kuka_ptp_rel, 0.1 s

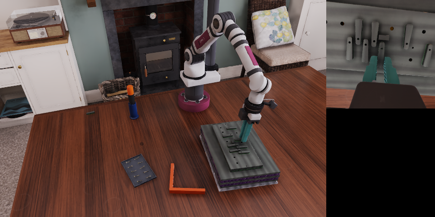R joints -10 38 90 -25 63 95, 436 52 872, -2 -12 -99, -99 12 0, 11. Camera 1127 -416 1604, -79 17 -59, 25 97 -5

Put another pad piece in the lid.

PTP_REL {A1 0.06, A2 0.12, A3 0.15, A4 0.07, A5 -0.32, A6 0.09}
GRIP(8.6)
